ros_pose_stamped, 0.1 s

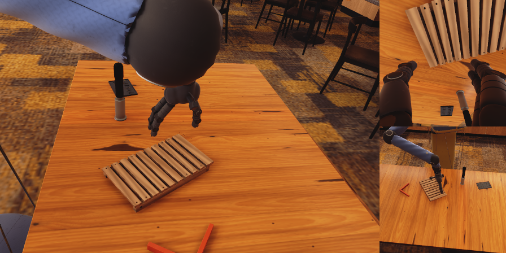R 692 -264 125, -2 16 -99, -99 12 4, 128, tips 0 -75 182, 15 76 182, -15 76 182. Base. Camera 274 -962 708, 46 67 -58, 86 -50 10
pose: {position: {x: 0.6925, y: -0.2642, z: 0.1255}, orientation: {x: -0.659, y: 0.748, z: 0.065, w: 0.044}}
gripper: {position: 0.1284}
thumb: {thumb_x: 0.0000, thumb_y: -0.0747, thumb_z: 0.1818}
index: {index_x: 0.0152, index_y: 0.0762, index_z: 0.1820}
middle: {middle_x: -0.0152, middle_y: 0.0762, middle_z: 0.1819}
base: {forward: 0.0000, left: 0.0000, turn_left: 0.000}

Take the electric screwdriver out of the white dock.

pose: {position: {x: 0.6898, y: -0.2546, z: 0.1271}, orientation: {x: -0.602, y: 0.790, z: 0.101, w: 0.056}}
gripper: {position: 0.1112}
thumb: {thumb_x: 0.0000, thumb_y: -0.0667, thumb_z: 0.1828}
index: {index_x: 0.0152, index_y: 0.0692, index_z: 0.1830}
middle: {middle_x: -0.0152, middle_y: 0.0692, middle_z: 0.1829}
base: {forward: 0.0001, left: 0.0000, turn_left: 0.000}
